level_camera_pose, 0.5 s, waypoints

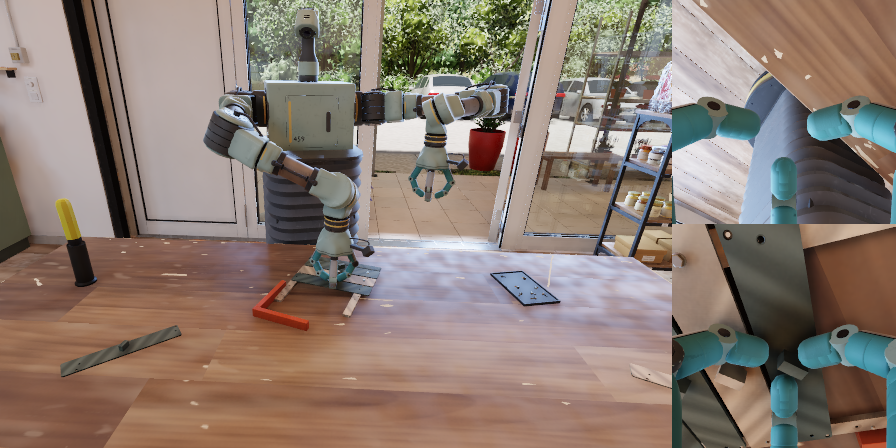R 2 498 819, -4 100 0, -88 -3 -48, 22, tips 0 -20 133, 16 9 132, -16 10 133. L 269 338 1012, 0 100 0, -31 0 -95, 34, tips 0 25 132, 22 -13 133, -22 -13 133. Base. Camera 511, 1 38 92, 100 -2 0
R500625455496600500412497452022t500500500i500500500m500500500 L567584503500600500469500405034t500500500i500500500m500500500 B500500500

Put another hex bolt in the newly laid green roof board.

R501622455496600500412497452022t500501500m499499500 L569585503500600500469500405034
